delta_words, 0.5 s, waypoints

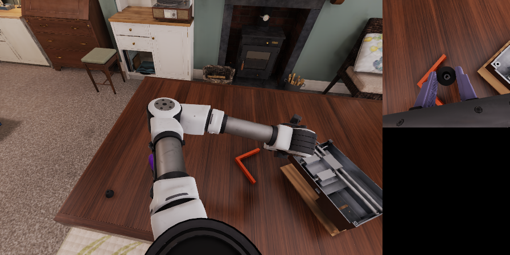R 311 552 403, 13 82 56, 98 0 -22, 31. Base. Head 10 48. Camera 713, 0 74 67, 100 0 0

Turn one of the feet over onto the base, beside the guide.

R right 91 up 10 near 14 tipaway 9 ccw 2 tipright 2 close 11 B500500500
